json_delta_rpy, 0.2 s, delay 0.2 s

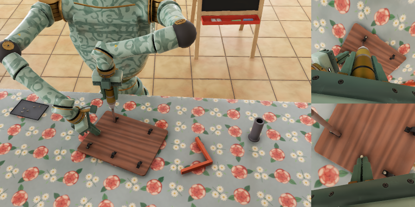R 485 -15 25, -15 44 -88, 94 34 1, 2. L 409 47 167, 1 0 -100, 0 100 0, 37. Base. Camera 1279 308 1012, -70 -6 -71, -8 100 -1

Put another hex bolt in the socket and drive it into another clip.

{"right": {"grip": 0.00}, "left": {"grip": 0.24}}
